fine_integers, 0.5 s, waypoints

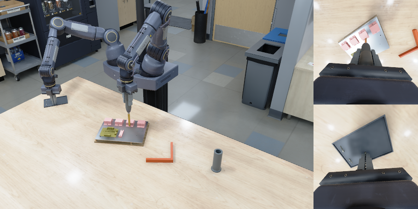R 532 -281 15, 0 0 -100, -58 82 0, 2. L 454 291 188, 3 -2 -100, 13 99 -2, 31. Base. Camera 1390 1195 1007, -67 -51 -54, -60 80 -2
53153,-28130,1505,-9505,29941,-28,172,45373,29080,18816,2082,31059,-304,3113,0,0,0

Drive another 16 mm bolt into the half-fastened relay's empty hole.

53103,-28157,1525,-9509,29938,-12,6,45286,29102,19468,2082,31115,-258,0,-11,2,2
